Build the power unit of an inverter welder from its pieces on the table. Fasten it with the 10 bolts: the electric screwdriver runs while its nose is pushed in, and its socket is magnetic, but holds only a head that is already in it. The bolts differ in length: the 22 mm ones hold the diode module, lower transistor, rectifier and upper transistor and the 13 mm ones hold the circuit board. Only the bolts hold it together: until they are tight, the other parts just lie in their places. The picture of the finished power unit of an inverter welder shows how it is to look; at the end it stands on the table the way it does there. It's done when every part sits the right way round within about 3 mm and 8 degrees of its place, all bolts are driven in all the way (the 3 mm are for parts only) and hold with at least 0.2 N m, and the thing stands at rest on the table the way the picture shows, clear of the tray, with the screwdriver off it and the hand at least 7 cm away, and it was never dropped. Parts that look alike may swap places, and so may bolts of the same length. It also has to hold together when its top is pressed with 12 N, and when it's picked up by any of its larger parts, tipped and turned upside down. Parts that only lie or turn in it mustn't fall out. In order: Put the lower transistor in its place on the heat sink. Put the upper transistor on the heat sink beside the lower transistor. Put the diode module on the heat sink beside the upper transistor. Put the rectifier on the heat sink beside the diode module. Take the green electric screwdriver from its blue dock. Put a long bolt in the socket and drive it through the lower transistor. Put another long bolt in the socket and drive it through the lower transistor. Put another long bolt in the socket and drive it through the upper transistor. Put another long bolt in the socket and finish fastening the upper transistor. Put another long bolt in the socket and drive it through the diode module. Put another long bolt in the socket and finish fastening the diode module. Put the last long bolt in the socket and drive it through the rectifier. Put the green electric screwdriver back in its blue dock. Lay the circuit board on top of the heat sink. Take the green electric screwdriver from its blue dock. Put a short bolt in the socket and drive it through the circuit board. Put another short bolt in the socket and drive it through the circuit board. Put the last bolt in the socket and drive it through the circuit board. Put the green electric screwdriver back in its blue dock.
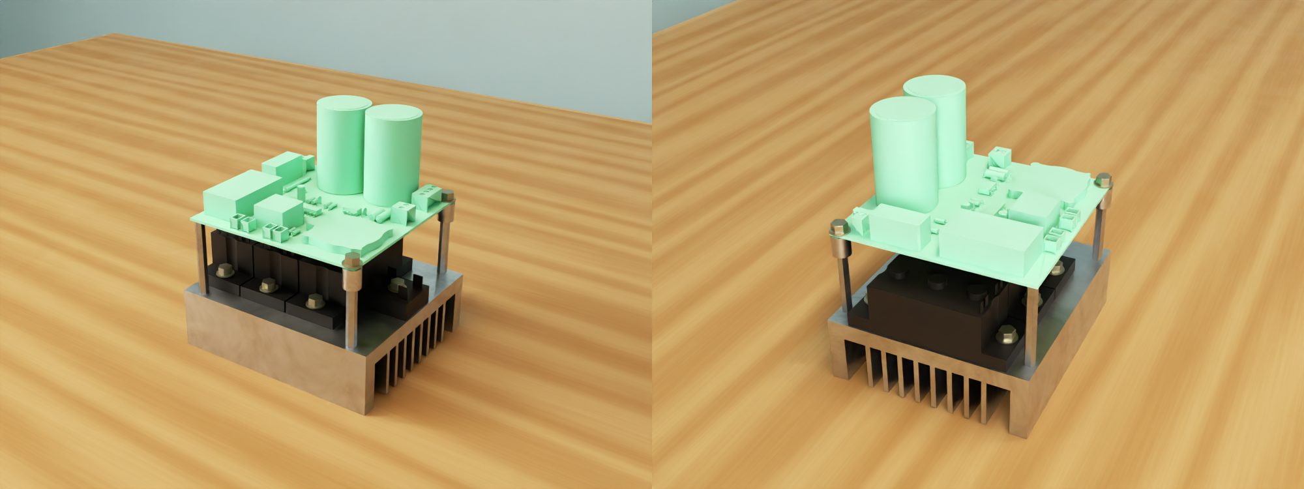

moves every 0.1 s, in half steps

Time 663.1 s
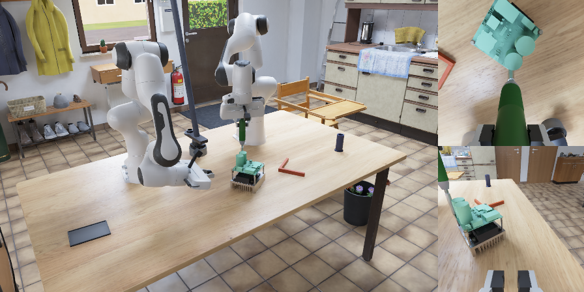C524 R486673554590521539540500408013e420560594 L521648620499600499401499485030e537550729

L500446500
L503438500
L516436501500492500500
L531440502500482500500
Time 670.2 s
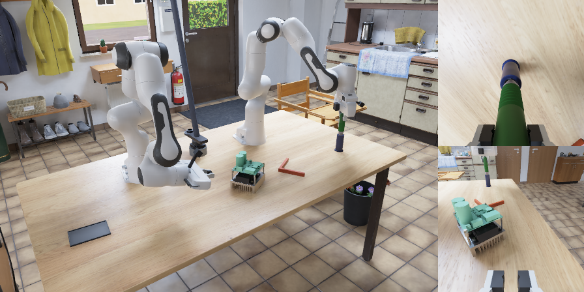C524 R486673554590521539540500408013e420560594 L661668684502600500506500400030e567552718

L500506500
L500504500
hold
L500500500
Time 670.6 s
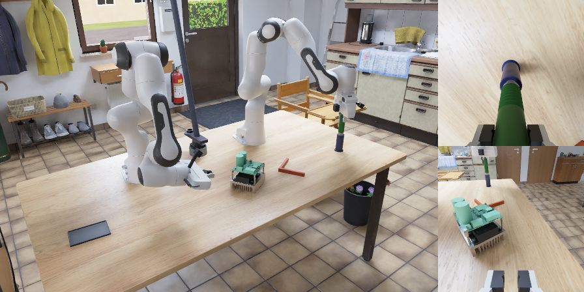C524 R486673554590521539540500408013e420560594 L661670684502600500506500400030e568552718

hold
hold
hold
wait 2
L500498500500500500504
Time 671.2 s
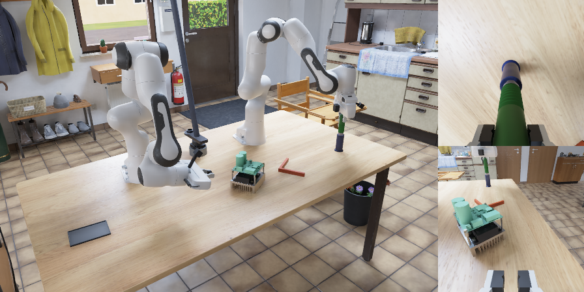C524 R486673554590521539540500408013e420560594 L661670684502600500506500400030e568552717

hold
L500500500500500500514
hold
L500500500500500500487
